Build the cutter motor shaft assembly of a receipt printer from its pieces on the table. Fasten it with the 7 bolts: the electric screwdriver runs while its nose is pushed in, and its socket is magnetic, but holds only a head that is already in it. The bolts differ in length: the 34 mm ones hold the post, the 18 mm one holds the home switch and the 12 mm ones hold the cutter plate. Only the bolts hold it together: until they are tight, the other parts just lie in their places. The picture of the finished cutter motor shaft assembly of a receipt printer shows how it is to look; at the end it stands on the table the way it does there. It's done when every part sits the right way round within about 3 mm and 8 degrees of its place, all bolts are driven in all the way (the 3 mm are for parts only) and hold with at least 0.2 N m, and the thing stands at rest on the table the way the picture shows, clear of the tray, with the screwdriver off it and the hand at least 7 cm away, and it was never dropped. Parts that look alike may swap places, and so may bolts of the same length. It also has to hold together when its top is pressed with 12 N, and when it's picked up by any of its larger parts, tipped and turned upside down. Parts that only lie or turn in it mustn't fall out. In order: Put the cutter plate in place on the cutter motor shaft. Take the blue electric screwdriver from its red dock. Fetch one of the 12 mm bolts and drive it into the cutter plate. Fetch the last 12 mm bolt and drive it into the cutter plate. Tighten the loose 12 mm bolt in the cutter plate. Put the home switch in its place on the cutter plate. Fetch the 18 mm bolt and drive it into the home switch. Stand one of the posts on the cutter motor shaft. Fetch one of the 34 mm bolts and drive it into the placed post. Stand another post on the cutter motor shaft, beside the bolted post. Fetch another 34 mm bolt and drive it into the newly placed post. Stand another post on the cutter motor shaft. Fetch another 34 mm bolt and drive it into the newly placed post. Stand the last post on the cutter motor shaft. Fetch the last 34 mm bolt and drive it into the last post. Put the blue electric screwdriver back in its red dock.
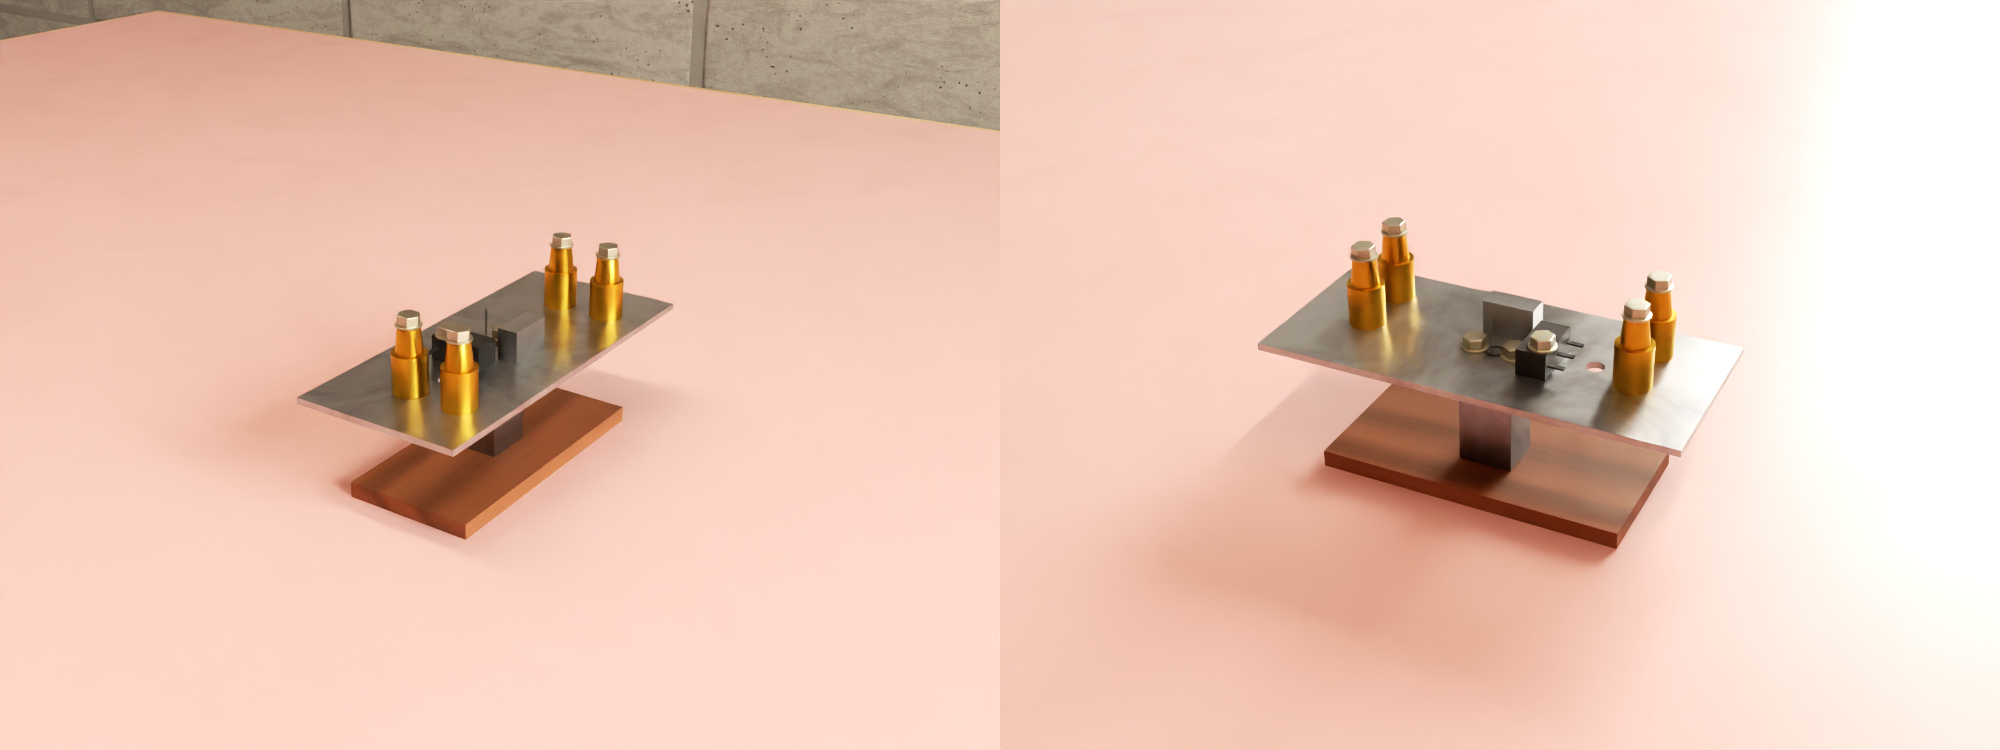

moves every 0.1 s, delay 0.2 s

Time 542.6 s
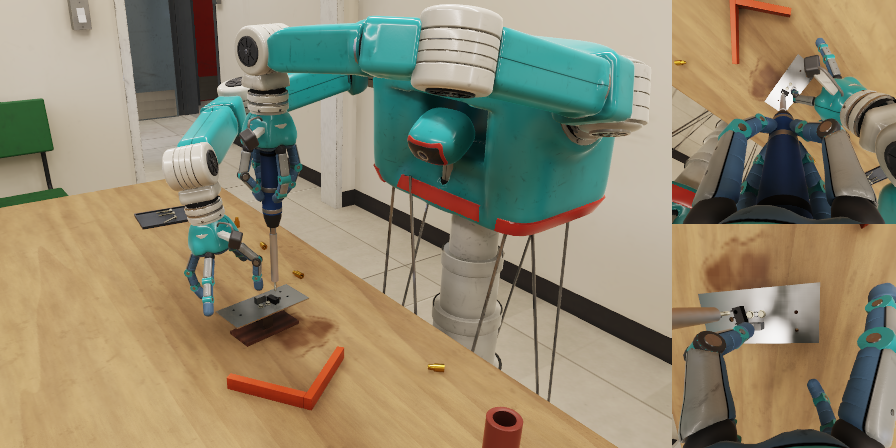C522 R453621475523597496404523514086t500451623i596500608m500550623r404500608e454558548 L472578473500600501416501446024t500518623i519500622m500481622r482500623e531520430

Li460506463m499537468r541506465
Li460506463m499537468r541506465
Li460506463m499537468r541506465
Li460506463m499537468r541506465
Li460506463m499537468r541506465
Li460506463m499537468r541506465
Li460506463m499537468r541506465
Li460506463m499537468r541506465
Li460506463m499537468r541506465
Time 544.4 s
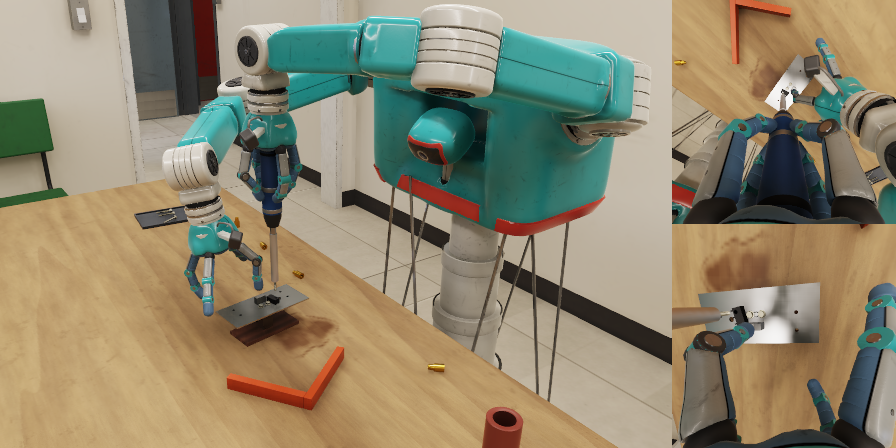C522 R453621475523597496404523514086t500451623i596500608m500550623r404500608e454558548 L472578473500600501416501446024t500518623i519500622m500481622r482500623e531520430

Li460506463m499537468r541506464
Li460506463m499537468r541506464
Li460506463m499537468r541506464
Li460506463m499537468r541506464
Li460506463m499537468r541506464
Li460506463m499537468r541506464
Li460506463m499537468r541507464
Li460506463m499537468r541507464
Li460506463m499537468r541507464
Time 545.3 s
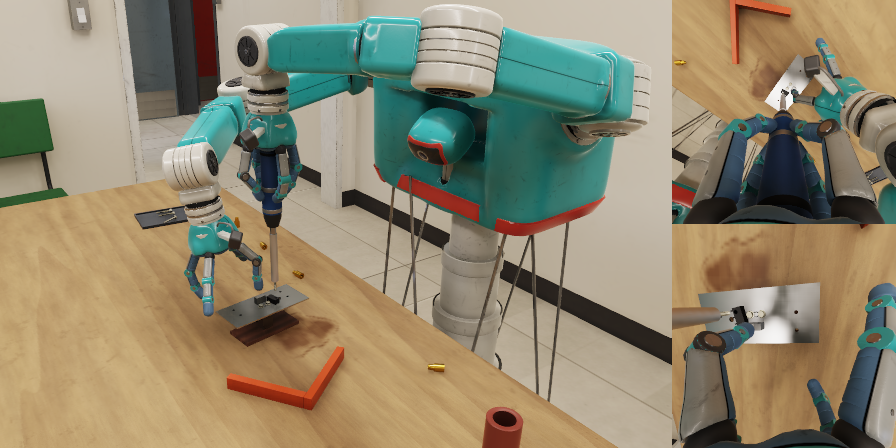C522 R453621475523597496404523514086t500451623i596500608m500550623r404500608e454558548 L472578473500600501416501446024t500518623i519500622m500481622r482500623e531520430

Li460506463m499537468r541507464
Li460506463m499537468r541507464
Li460506463m499537468r541507464
Li460506463m499537468r541507464
Li460506463m499537468r541507464
Li460506463m499537468r541507464
Li460506463m499537468r541507464
Li460506463m499537468r541507464
L501499500i460506463m499537468r541507464
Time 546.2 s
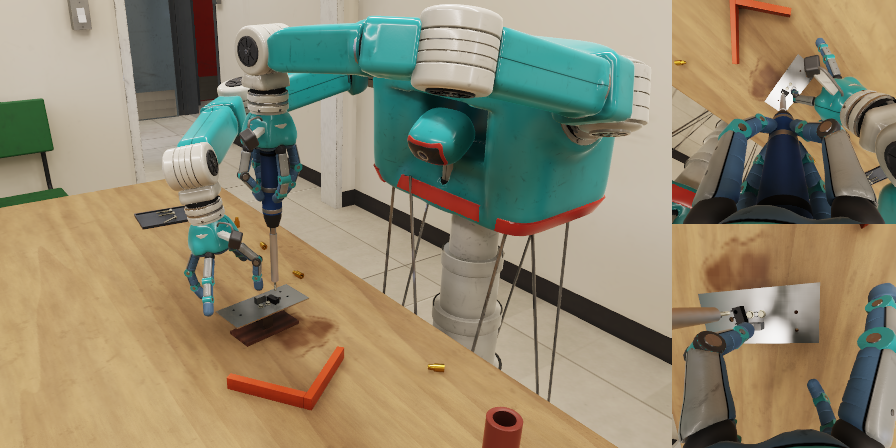C522 R453621475523597496404523514086t500451623i596500608m500550623r404500608e454558548 L472578473500600501416501446024t500518623i519500622m500481622r482500623e531520430

L501502500i460506463m499537468r541507464
L501503500i460506463m499537468r541507464
L500503501i460506463m499537468r541507464
L501502501i460506463m499537468r541507464
L501501501i460506463m499537468r541507464
L501500501i460506463m499537468r541507464
